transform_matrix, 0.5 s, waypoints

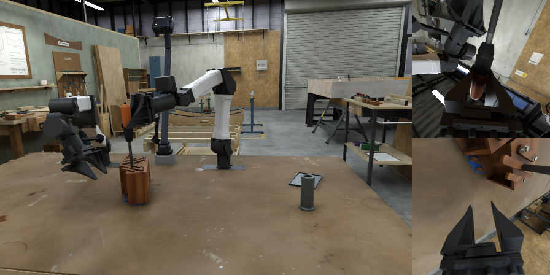R 499 -58 113, 9 51 -86, -6 86 51, 40. L 452 31 264, 82 -56 -11, 56 83 -1, 29. Camera 1331 450 419, -96 -17 -21, -17 99 -3
right matrix: -0.994 -0.061 0.094 0.499 -0.005 0.861 0.509 -0.058 -0.111 0.505 -0.856 0.113; gripper: 0.040
left matrix: -0.093 0.564 0.820 0.452 0.054 0.826 -0.562 0.031 -0.994 -0.008 -0.107 0.264; gripper: 0.029

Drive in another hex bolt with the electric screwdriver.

right matrix: -0.994 -0.061 0.094 0.499 -0.004 0.860 0.510 -0.058 -0.112 0.506 -0.855 0.113
left matrix: -0.063 0.565 0.823 0.447 0.034 0.825 -0.564 0.034 -0.997 -0.008 -0.071 0.280; gripper: 0.019
